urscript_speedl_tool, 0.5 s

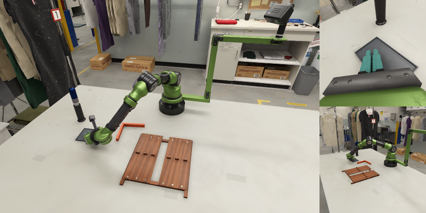R -396 670 729, -64 49 59, 68 1 73, 7. Camera 691, -1 56 83, 100 2 0

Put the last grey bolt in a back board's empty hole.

speedl(in_tool([0.000, 0.000, 0.000, 0.00, 0.00, 0.00]), a=5)
rq_move(255)
